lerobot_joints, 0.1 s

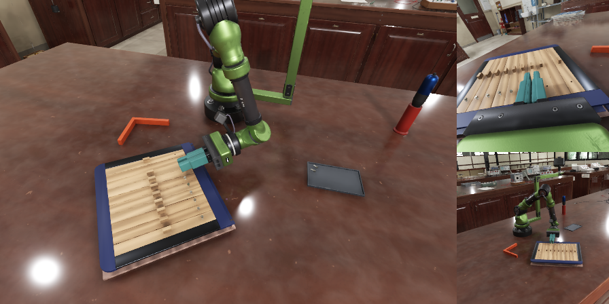R joints -8 51 27 131 -142 119 -46, 370 -6 55, 60 -77 -22, -78 -62 1, 6. Camera 785 231 508, -72 -20 -66, -29 96 2
{"j1.pos": -8.4, "j2.pos": 50.6, "j3.pos": 26.5, "j4.pos": 130.7, "j5.pos": -142.4, "j6.pos": 118.6, "j7.pos": -46.5, "grip.pos": 6}

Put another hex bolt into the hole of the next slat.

{"j1.pos": -8.9, "j2.pos": 50.9, "j3.pos": 26.0, "j4.pos": 130.6, "j5.pos": -142.6, "j6.pos": 119.1, "j7.pos": -46.4, "grip.pos": 0}
